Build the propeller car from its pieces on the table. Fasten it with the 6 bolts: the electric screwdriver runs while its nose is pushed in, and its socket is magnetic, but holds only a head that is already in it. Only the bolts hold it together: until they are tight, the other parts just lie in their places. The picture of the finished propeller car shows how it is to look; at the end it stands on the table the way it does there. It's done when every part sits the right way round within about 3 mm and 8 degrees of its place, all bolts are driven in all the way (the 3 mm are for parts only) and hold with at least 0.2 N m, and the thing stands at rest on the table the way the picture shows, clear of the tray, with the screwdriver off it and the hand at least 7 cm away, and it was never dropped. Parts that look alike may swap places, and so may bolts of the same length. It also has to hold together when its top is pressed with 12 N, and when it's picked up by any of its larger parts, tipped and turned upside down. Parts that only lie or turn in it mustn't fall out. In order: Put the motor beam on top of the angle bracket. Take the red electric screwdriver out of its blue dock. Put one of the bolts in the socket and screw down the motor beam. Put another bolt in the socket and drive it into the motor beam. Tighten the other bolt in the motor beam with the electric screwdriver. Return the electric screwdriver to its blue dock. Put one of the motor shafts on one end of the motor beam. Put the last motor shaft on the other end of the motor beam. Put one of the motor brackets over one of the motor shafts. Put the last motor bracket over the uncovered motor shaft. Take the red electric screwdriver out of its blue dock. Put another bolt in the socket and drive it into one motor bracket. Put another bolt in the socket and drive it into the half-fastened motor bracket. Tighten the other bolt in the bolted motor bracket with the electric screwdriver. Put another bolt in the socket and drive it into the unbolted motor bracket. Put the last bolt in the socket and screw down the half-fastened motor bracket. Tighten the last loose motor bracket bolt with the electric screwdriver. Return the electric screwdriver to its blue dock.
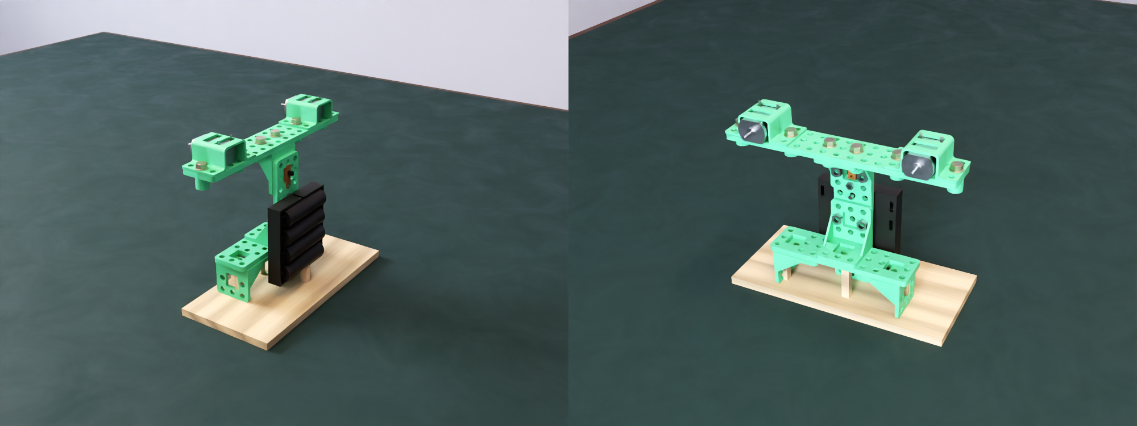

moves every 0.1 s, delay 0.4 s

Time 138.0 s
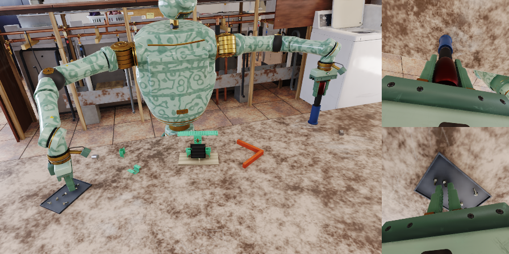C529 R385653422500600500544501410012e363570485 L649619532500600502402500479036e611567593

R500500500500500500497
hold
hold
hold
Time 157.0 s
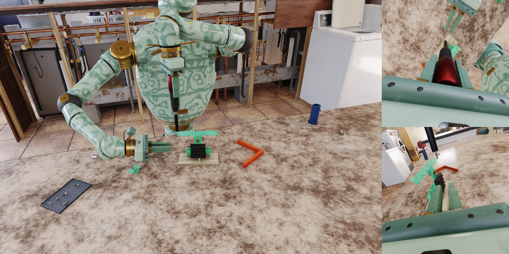C529 R477631450597515518518500402013e372596487 L484578453501600499462501593036e545541486

R520512522498493507500 L513515516
R515510513499496504500 L506513508
R509508506499498502500 L501508503
R503506502
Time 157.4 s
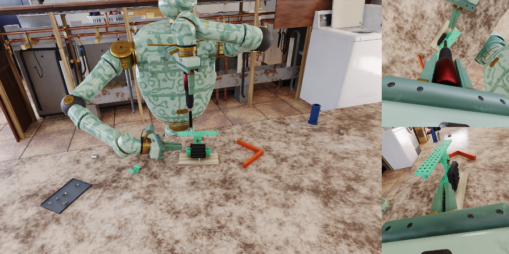C529 R486638463590529531533500405003e378596482 L496581465501600499462501593036e561542489

R500504501
R500504501 L500499501
R500505500
R500505500
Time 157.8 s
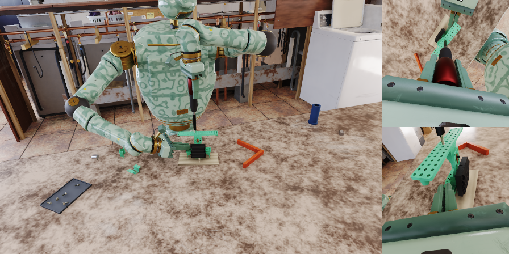C529 R492643467587535536538500408003e384596478 L498586468502600500462501593036e566546490

R499505500
R499505500
hold
hold
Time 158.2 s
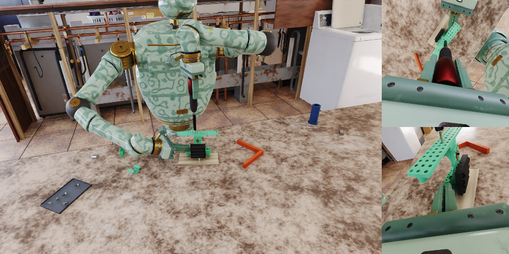C529 R493644468587534536538500408003e384597478 L498586468502600500462501593036e566546490

hold
hold
hold
hold
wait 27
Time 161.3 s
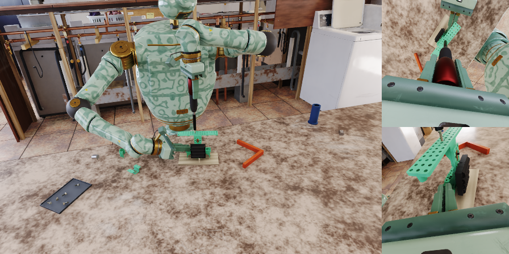C529 R493644468587533536538500408003e384598478 L498586468502600500462501593036e566546490

hold
hold
hold
hold
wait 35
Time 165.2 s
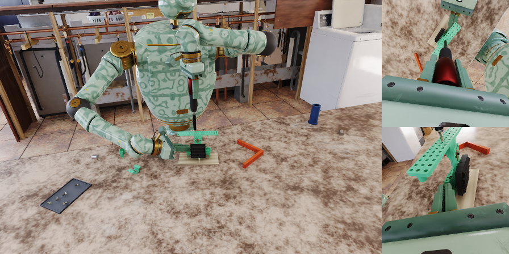C529 R493644468587533536538500408003e384598478 L498586468501600500462501593036e566546490

hold
L501500501
L501500502
L500500501
L500500500
hold
L500500500
L500500500
hold
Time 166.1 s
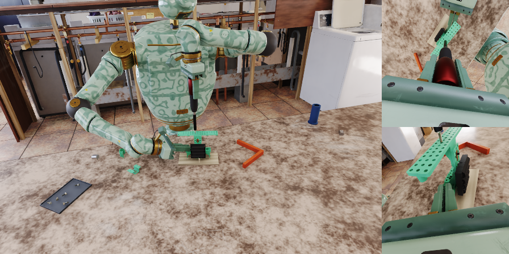C529 R493644468587533536538500408003e384598478 L499587468501600500462501593036e567546490

hold
L500499501
hold
L499499500
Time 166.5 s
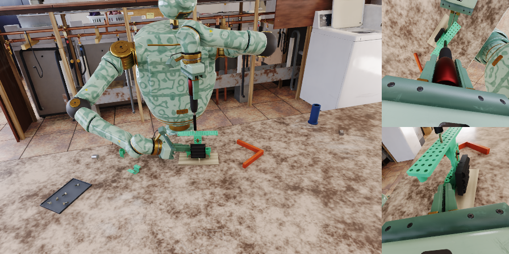C529 R492644468587533536538500408003e384598478 L499587468502600500462501593036e567547490

hold
L500500500
hold
L500500500
hold
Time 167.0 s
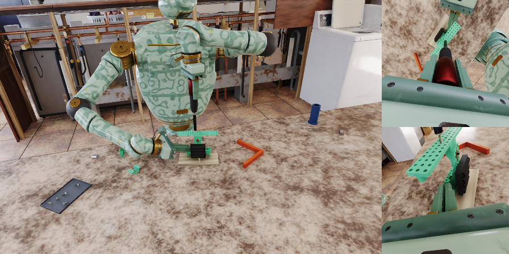C529 R492644468587533536538500408003e384598478 L498587468501600500462501593036e567547490

hold
hold
hold
hold
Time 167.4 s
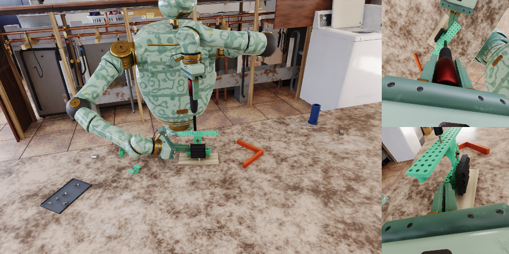C529 R492644468587533536538500408003e384598478 L498588468501600500462501593036e567547490

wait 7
L500500499
L500501499
L500502500
hold
L501500500
hold
L500500500
L500500500
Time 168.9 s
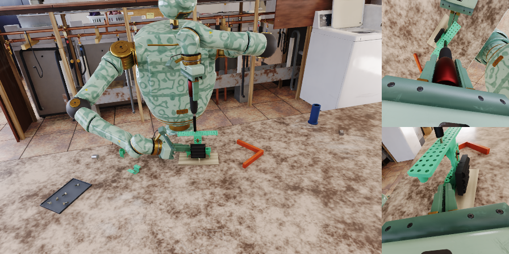C529 R492644468587533536538500408003e384598478 L498588468501600500462501593036e567548489

hold
hold
hold
hold
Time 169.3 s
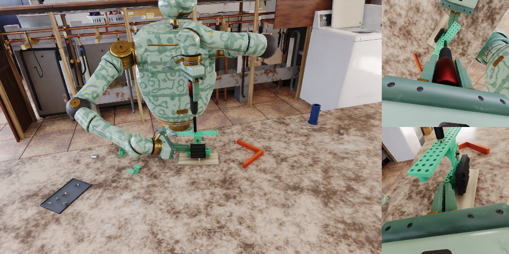C529 R492644468587533536538500408003e384598478 L499589468501600500462501593036e567548489

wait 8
L500500500
L500501500
L500503500
hold
L500503500
hold
hold
L500503500
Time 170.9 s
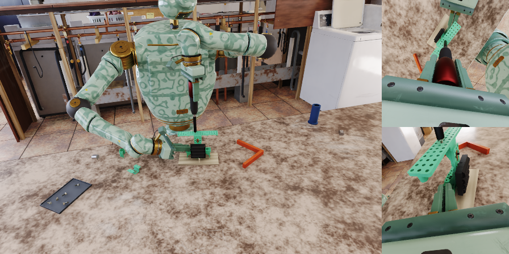C529 R492644468587534536538500408003e384598478 L499589468501600500462501593036e567548489

hold
hold
L500503500
hold
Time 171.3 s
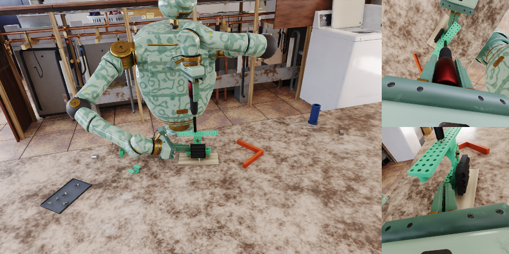C529 R492644468587533536538500408003e384598478 L499589468501600500462501593036e567549489

hold
hold
hold
hold
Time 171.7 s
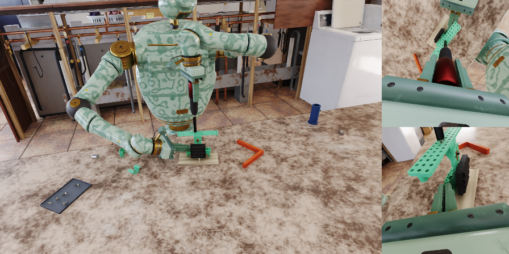C529 R492644468587533536538500408003e384598478 L499590468502600500462501593036e567549489

hold
hold
hold
hold
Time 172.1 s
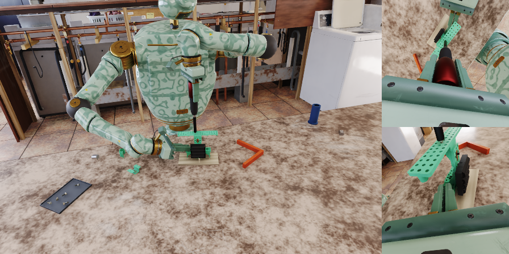C529 R492644468587533536538500408003e384598478 L498590468502600500462501593036e567549489

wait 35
L500500500
L500499500
L500498500
L500496500
L500493500
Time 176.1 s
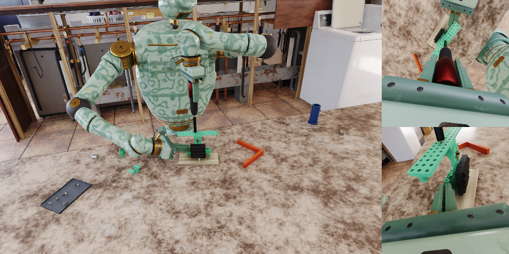C529 R492644468587534536538500408003e384598478 L498590468502600500462501593036e567549489

L500491500
L500493500
L500495500
hold
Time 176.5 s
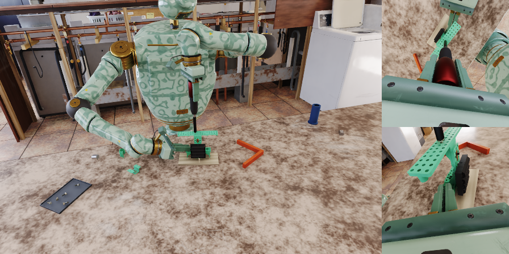C529 R492644468587533536538500408003e384598478 L499589468502600500462501593036e567548489

R497502499
R493496497
R486490495500500502500
R482484494500500504500
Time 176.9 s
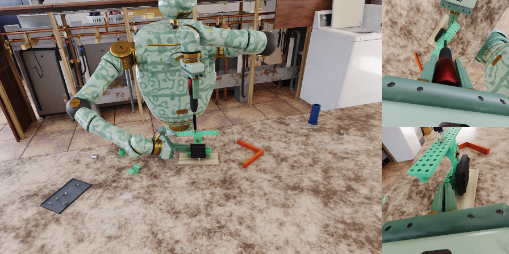C529 R492644468587533536538500408003e384598478 L499586468501600500462501593036e567546490

R475485491499501508515
R466489487498501512500
R458493484498501515500
R453496482498502517500
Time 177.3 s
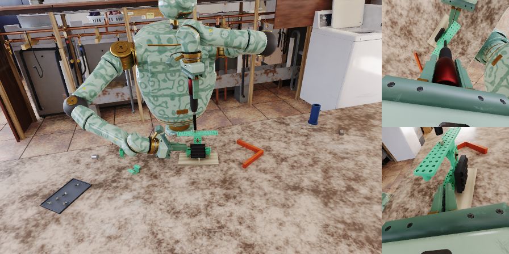C529 R488642466586535536538501407003e382595478 L498586468501600500462501593036e567546490

R449499481498503518500
R448501482498503518500
R448502482497503518500e485475509
R447502481497504518500
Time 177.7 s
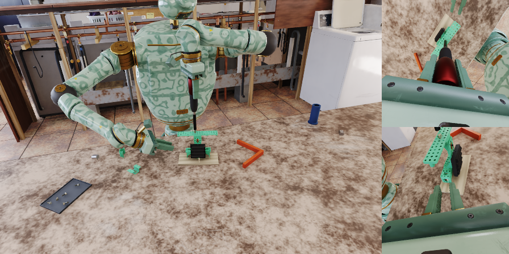C529 R473637460579552533535505407018e373584479 L498586468501600500462501593036e567546490

R447502480497504518500
R447504479497504519500
R447504479496504519500
R446505480496505518500
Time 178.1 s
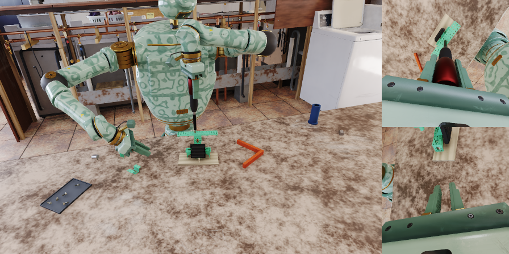C529 R450638452564572526528510404018e365572483 L499586468501600500462501593036e567546490

R446506481496505518500
R446508480495505518500
R447509479494505518500
R447510480495505518500e499494500
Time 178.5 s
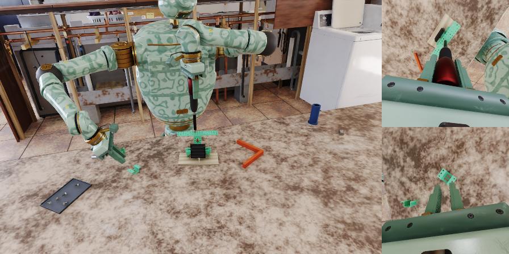C529 R427639443545588519518511402018e361566487 L499586468501600500462501593036e567546490

R450511482495505517500
R456513484494504515500
R466514489495504512500
R478514494497503509500
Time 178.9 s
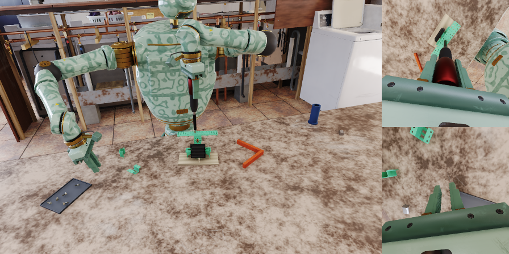C529 R404642434522597509508508401018e359564490 L499586468501600500462501593036e567546490

R489511496498501506500
R496505498
R499501500
hold
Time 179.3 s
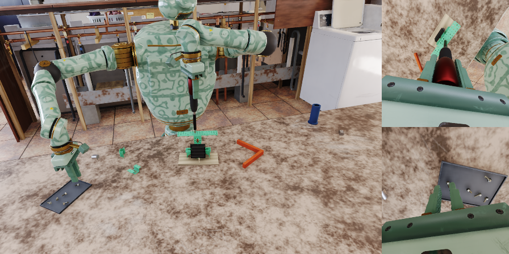C529 R387648429503600502500502400018e358563490 L498586468502600500462501593036e567546490

R500500501
hold
hold
hold
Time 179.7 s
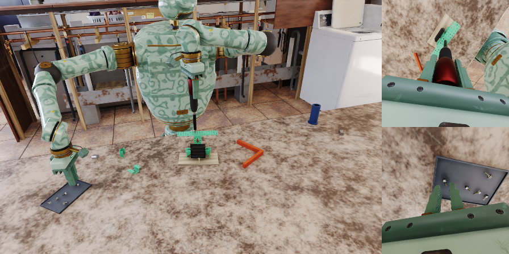C529 R385650428500600501500501400018e359564489 L498586468502600500462501593036e567546490

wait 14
R500500501500500500497
R499503500500500500496
R498507500500500500497
R499508500
R500506500499500500497
R500504500
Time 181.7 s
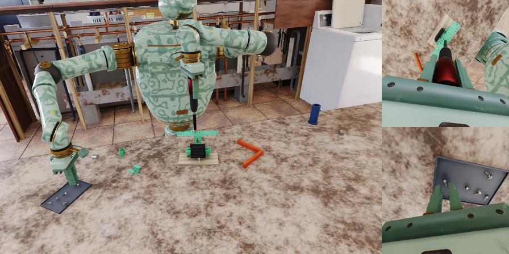C529 R385651428500600501500501400014e359564489 L499586468501600500462501593036e567546490

R499503501
hold
R500500500
R500500500500500500497
